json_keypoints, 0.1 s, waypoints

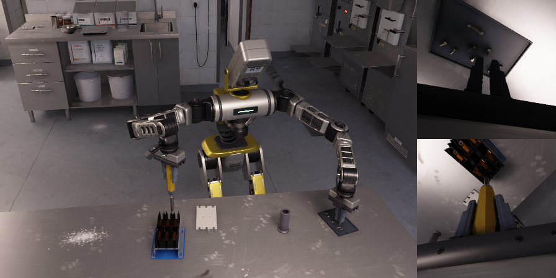R 432 -416 1032, 0 -1 -100, -78 -63 0, 29. L 577 246 801, 0 -1 -100, 95 32 0, 12. Base. Camera 1615 -610 1864, -84 24 -49, 28 96 0
{"right": {"points": [431.7, -414.8, 1152.4, 451.3, -400.0, 1032.4, 412.9, -431.2, 1032.5]}, "left": {"points": [576.5, 246.7, 920.6, 592.0, 251.0, 800.6, 561.9, 240.9, 800.6]}, "base": [0.0, 0.0, 0.000]}

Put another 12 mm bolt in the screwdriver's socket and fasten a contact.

{"right": {"points": [431.6, -415.3, 1152.3, 439.6, -409.4, 1032.3, 424.2, -422.2, 1032.3]}, "left": {"points": [578.1, 246.9, 919.4, 593.3, 251.9, 799.4, 563.6, 240.6, 799.4]}}
